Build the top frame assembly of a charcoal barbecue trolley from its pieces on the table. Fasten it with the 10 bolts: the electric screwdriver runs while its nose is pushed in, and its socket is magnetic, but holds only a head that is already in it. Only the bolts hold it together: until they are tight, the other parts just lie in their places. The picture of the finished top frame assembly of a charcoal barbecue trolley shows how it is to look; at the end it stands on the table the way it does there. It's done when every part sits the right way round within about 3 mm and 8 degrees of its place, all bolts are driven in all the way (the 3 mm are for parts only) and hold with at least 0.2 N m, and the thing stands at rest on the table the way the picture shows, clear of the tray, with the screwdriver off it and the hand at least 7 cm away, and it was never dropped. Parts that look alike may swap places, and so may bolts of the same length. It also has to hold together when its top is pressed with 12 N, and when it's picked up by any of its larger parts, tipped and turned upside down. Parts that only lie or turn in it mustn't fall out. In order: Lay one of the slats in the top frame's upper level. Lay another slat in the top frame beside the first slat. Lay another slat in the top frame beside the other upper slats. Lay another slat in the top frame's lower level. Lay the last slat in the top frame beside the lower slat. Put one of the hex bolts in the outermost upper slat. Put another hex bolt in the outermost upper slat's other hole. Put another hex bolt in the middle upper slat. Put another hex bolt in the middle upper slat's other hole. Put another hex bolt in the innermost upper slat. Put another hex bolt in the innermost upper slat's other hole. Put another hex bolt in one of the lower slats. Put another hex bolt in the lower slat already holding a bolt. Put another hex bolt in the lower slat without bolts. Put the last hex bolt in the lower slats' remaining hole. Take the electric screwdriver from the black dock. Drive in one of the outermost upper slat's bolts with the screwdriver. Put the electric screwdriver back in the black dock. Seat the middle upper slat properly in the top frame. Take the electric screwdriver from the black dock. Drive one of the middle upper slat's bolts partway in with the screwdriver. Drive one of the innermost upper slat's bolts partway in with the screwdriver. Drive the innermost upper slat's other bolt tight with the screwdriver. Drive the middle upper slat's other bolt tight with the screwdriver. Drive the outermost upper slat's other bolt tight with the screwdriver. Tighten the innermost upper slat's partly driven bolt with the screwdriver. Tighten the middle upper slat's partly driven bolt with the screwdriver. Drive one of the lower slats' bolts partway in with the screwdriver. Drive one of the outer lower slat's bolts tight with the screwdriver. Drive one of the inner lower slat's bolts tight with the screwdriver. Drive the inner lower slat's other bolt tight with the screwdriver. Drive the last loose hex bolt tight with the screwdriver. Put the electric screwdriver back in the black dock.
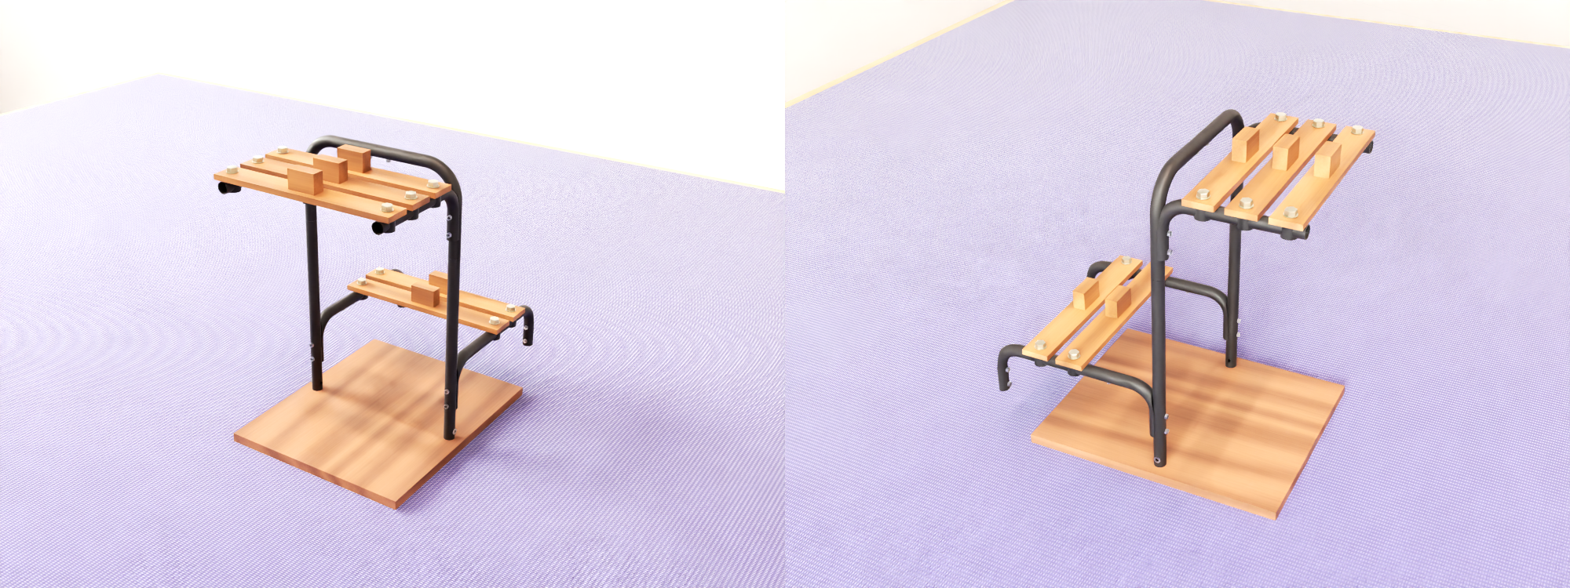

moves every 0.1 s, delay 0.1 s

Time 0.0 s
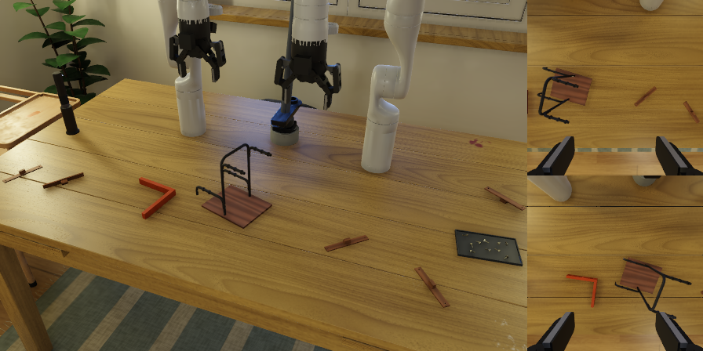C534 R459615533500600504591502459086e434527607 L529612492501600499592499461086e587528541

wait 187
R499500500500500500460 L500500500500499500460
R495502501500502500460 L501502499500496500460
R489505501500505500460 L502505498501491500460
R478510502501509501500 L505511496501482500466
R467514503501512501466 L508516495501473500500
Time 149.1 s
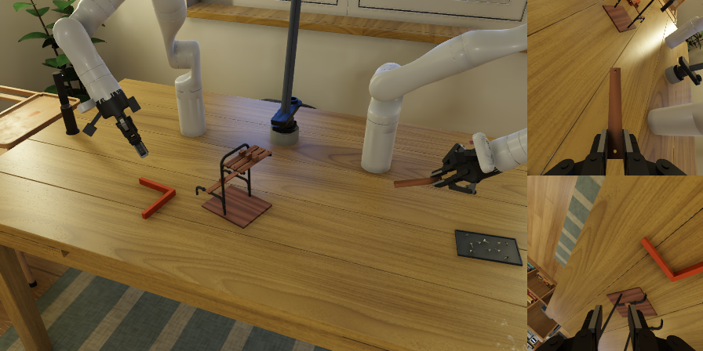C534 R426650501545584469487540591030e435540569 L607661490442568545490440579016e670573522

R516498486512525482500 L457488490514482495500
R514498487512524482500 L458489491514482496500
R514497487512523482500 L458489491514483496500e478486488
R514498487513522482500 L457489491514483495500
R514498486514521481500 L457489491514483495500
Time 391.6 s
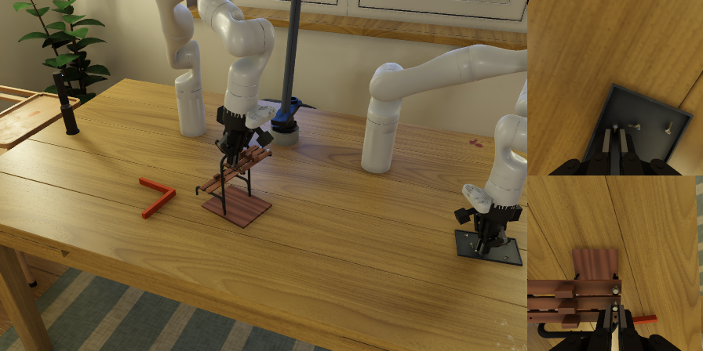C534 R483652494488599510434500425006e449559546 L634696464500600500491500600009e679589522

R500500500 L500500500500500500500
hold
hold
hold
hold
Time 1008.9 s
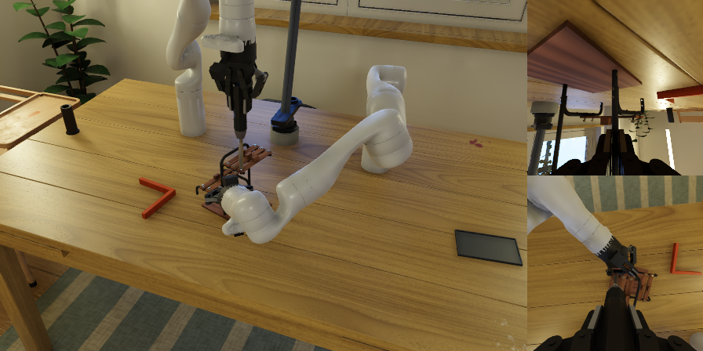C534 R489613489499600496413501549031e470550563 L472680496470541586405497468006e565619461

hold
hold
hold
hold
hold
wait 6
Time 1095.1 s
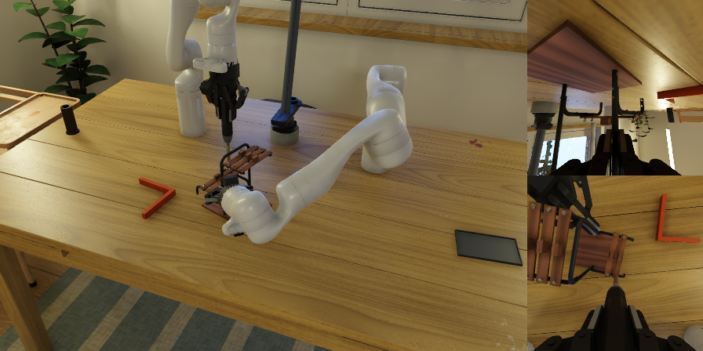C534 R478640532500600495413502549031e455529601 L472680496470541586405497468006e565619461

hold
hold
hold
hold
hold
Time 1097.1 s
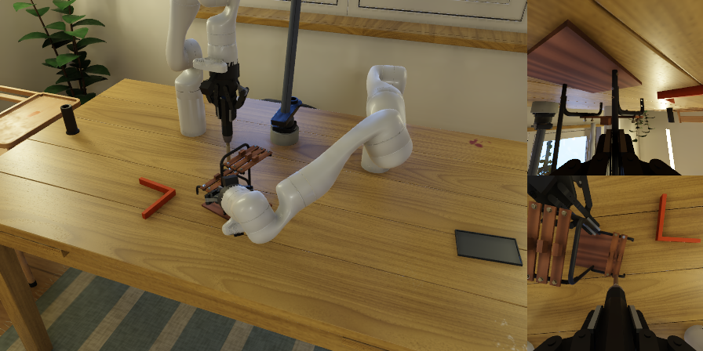C534 R478640532500600495413502549031e455529601 L472680496470541586405497468006e565619461

R501503501
hold
R500501500
hold
hold
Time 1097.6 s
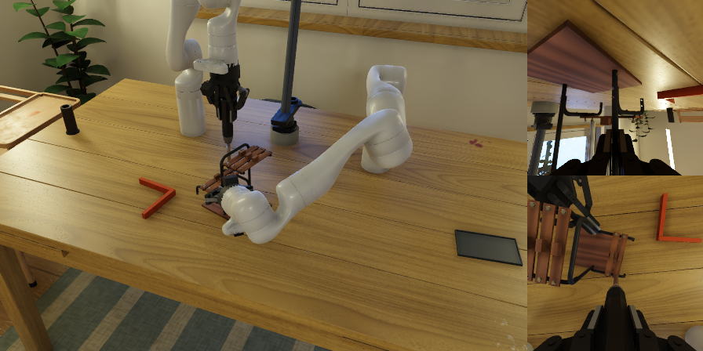C534 R478641532500600495413502549031e456529601 L472680496470541586405497468006e565619461

hold
hold
hold
hold
hold
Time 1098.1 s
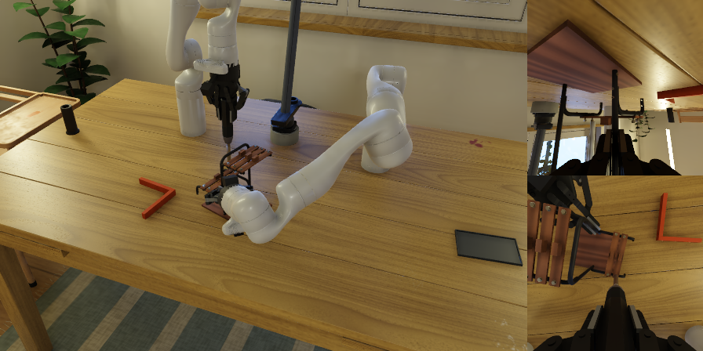C534 R478641532500600495413502549031e456529601 L472680496470541586405497468006e565619461

hold
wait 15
R500502500
R500504499501500500500
R500507498
R500508499
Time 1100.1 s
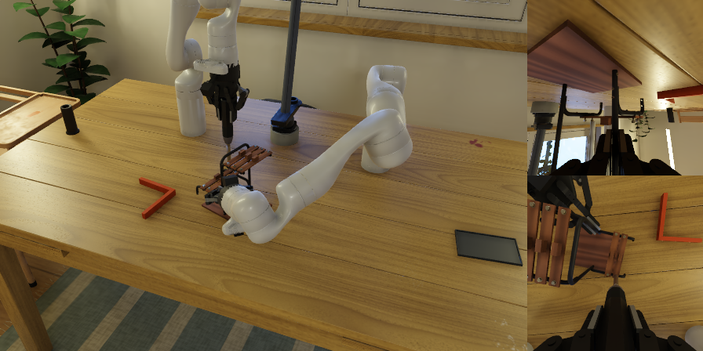C534 R478642532500600496413502549031e456529601 L472680496470541586405497468006e565619461

R500508500e506502498
hold
hold
hold
hold
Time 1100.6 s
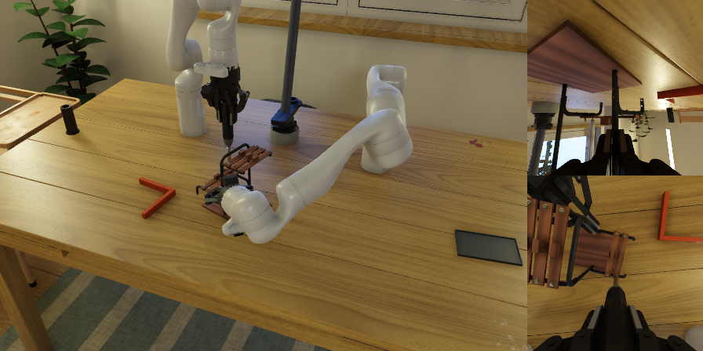C534 R478643532500600496413502549031e458530600 L472680496470541586405497468006e565619461

hold
hold
hold
R499503499
R499500500
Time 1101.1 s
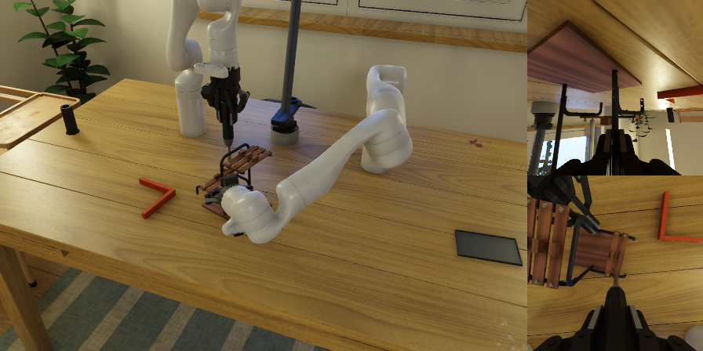C534 R478643532500600497413502549031e458530600 L472680496470541586405497468006e565619461

R500498500
R501499500
hold
hold
hold
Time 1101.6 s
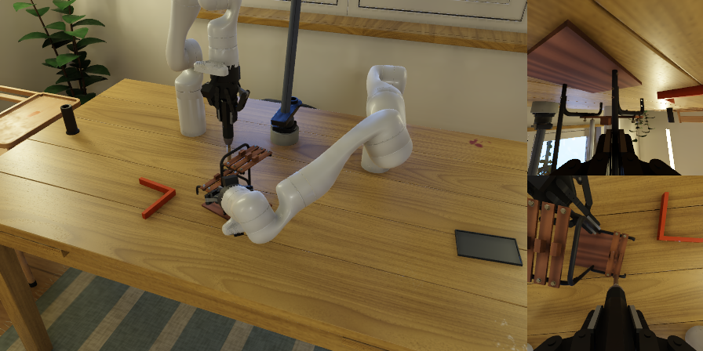C534 R478642532500600496413502549031e457530601 L472680496470541586405497468006e565619461

hold
hold
hold
hold
hold
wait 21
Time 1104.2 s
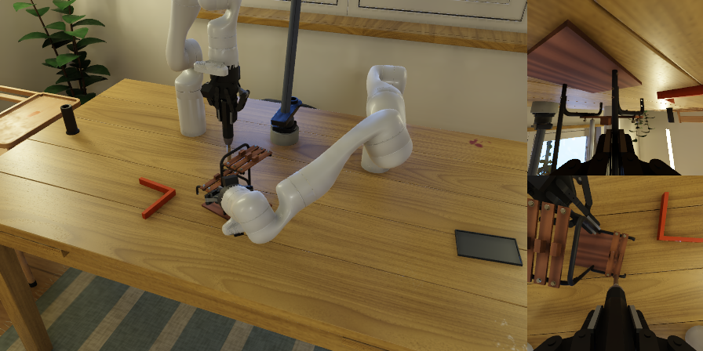C534 R478642532500600496413502549031e457530600 L472680496470541586405497468006e565619461

hold
hold
hold
hold
hold
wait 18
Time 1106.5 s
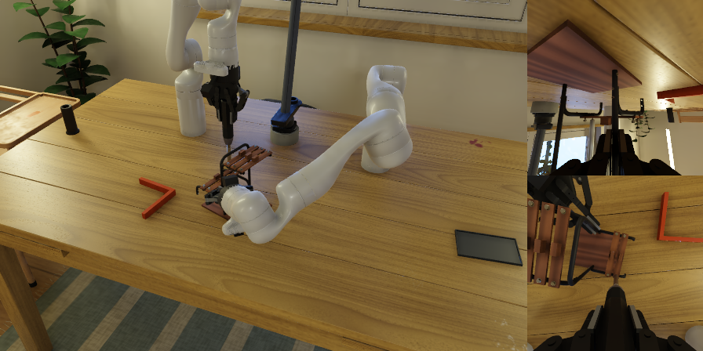C534 R478642532500600496413502549031e457530600 L472680496470541586405497468006e565619461

hold
hold
hold
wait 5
R500500500
hold
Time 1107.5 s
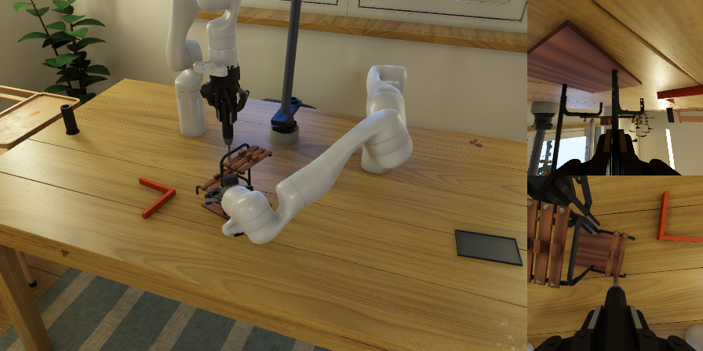C534 R478642532500600497413502549031e457530600 L472680496470541586405497468006e565619461

hold
hold
hold
hold
hold
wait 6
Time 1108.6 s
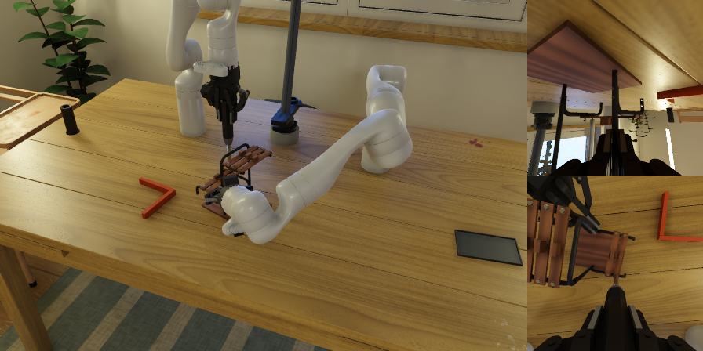C534 R478642532500600497413502549031e457530600 L472680496470541586405497468006e565619461

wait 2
R500498500
R500495500
R500491500
R500487499
R499489498
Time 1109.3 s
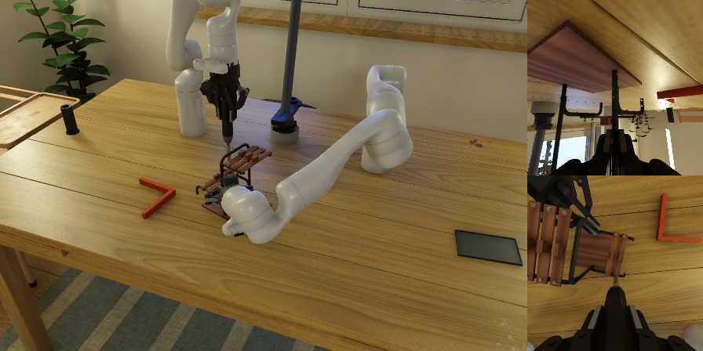C534 R478641532500600496413502549031e457530601 L472680496470541586405497468006e565619461

R497492496
R490495488
R483497478
R475500471
R471500466
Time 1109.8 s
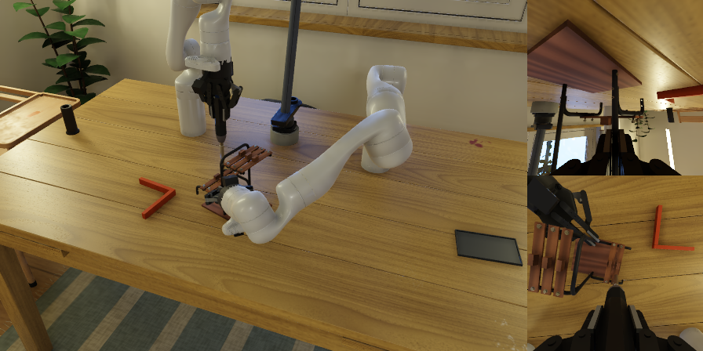C534 R474637527500600496413502549031e457530598 L472680496470541586405497468006e565619461

R472501467
R478502473499500500500
R486505482
R494507491
R499507498
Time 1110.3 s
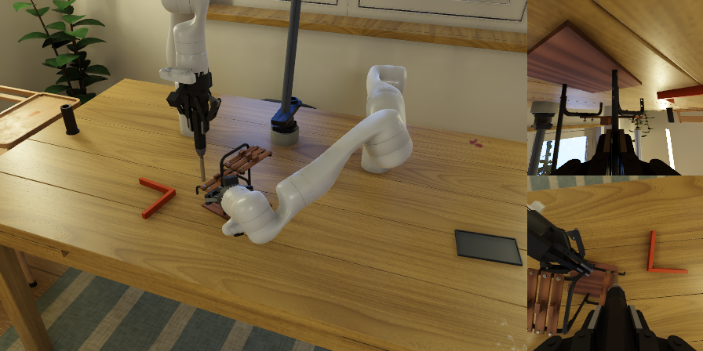C534 R461639511500600496413502549031e458534586 L472680496470541586405497468006e565619461

hold
hold
hold
hold
hold
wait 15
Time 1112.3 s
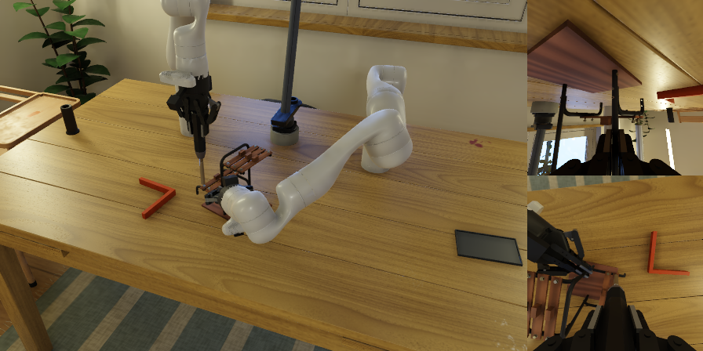C534 R461640511500600496413502549031e458534586 L472680496470541586405497468006e565619461

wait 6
R500501500
R501503500
R501503501499500500500
hold
hold
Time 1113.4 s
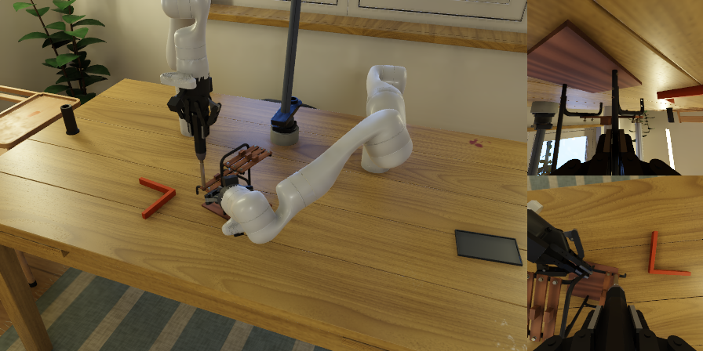C534 R461641511500600495413502549031e458534586 L472680496470541586405497468006e565619461

hold
hold
hold
hold
hold
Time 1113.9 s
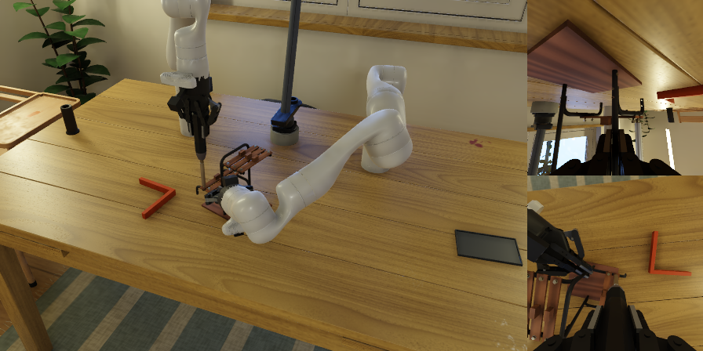C534 R461641511500600495413503549031e458534586 L472680496470541586405497468006e565619461

hold
hold
hold
hold
hold
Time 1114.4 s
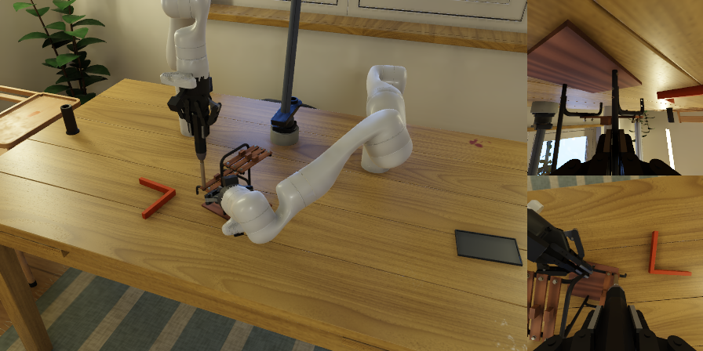C534 R461641511500600495413503549031e458534586 L472680496470541586405497468006e565619461

hold
hold
hold
hold
hold
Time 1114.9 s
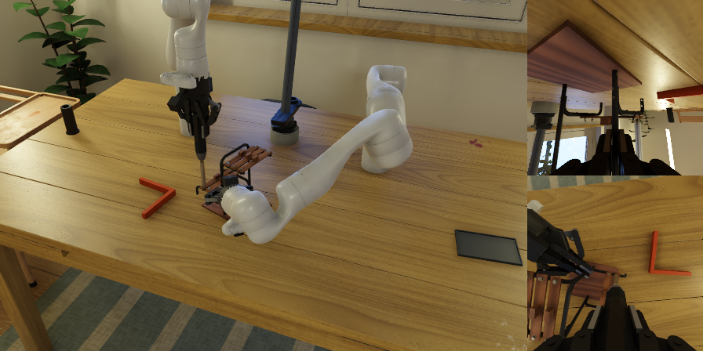C534 R461641511500600495413503549031e458534586 L472680496470541586405497468006e565619461

hold
hold
hold
hold
hold
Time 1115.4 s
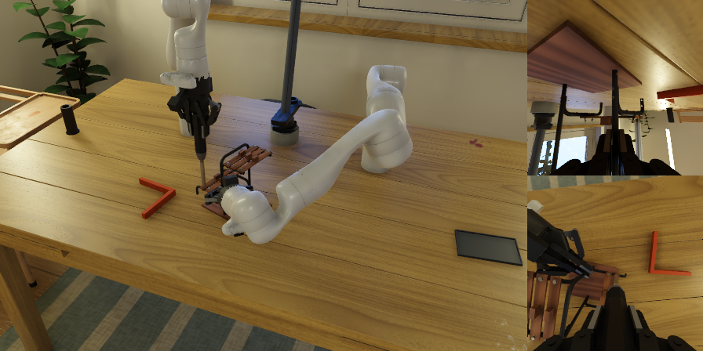C534 R461641511500600495413503549031e458534586 L472680496470541586405497468006e565619461

hold
hold
hold
hold
R500500500500500501500
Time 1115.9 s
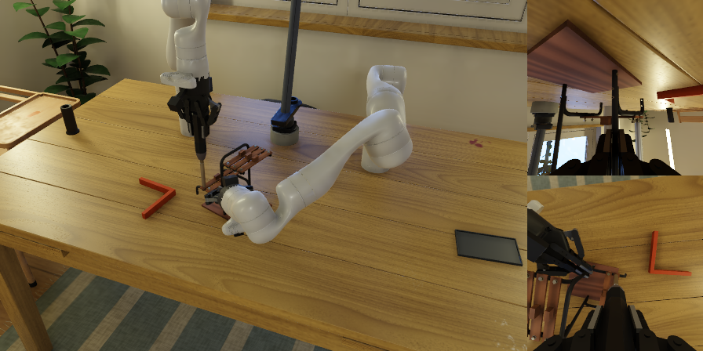C534 R461641511500600495413503549031e458534586 L472680496470541586405497468006e565619461

hold
hold
hold
hold
hold
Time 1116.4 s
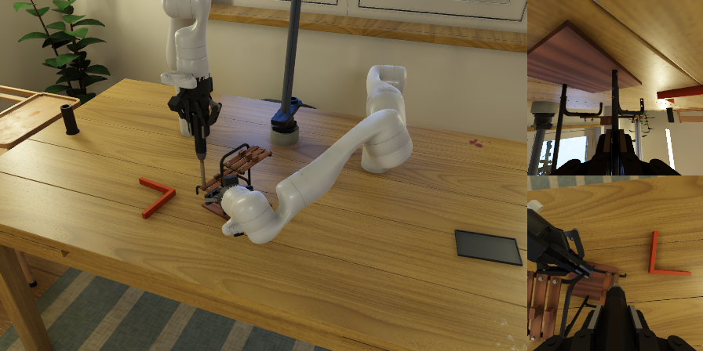C534 R461641511500600495413502549031e458534586 L472680496470541586405497468006e565619461

hold
hold
hold
hold
hold
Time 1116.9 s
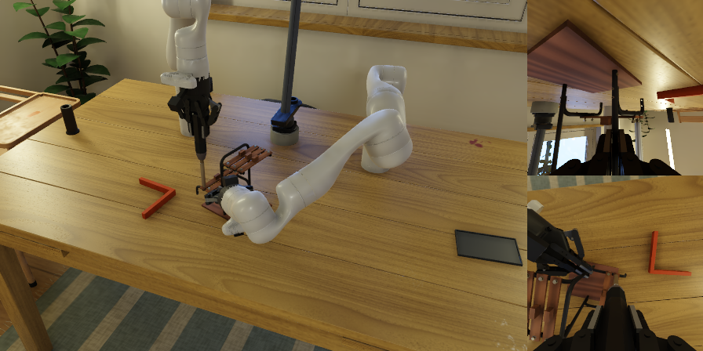C534 R461641511500600495413502549031e458534586 L472680496470541586405497468006e565619461

hold
hold
hold
hold
hold
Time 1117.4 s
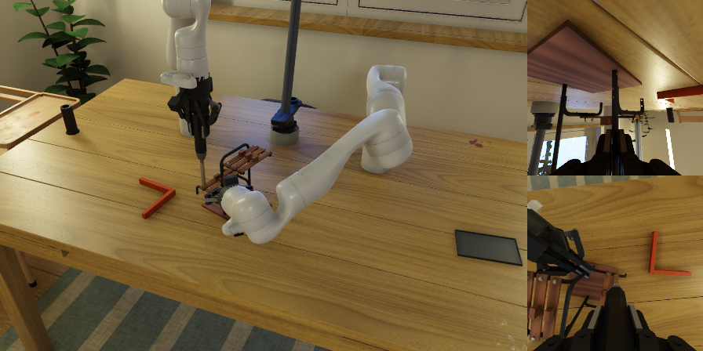C534 R461641511500600495413502549031e458534586 L472680496470541586405497468006e565619461

hold
hold
hold
hold
hold
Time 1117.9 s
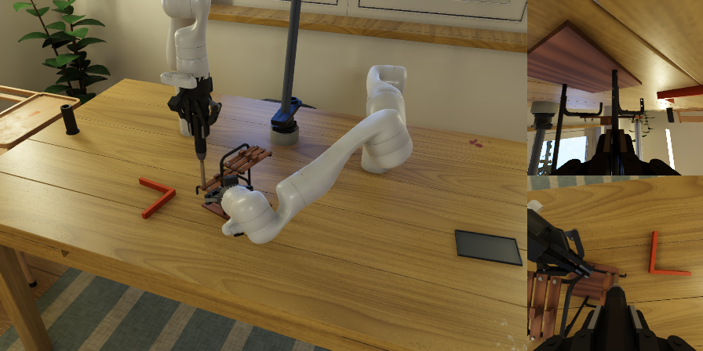C534 R461641511500600495413502549031e458534586 L472680496470541586405497468006e565619461

hold
hold
hold
hold
hold
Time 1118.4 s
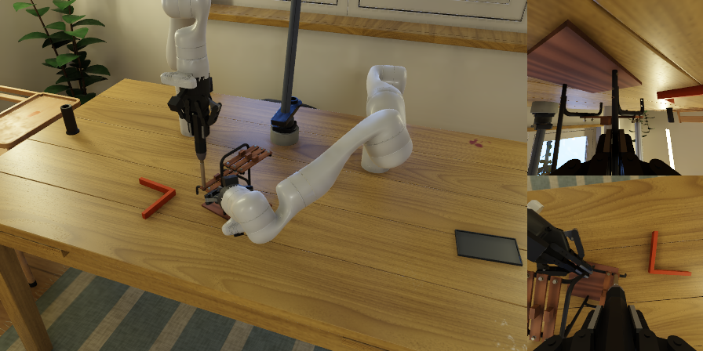C534 R461641511500600495413502549031e458534586 L472680496470541586405497468006e565619461

hold
R498503500500500500500
R497506500
R497508501500500500500
R498508501
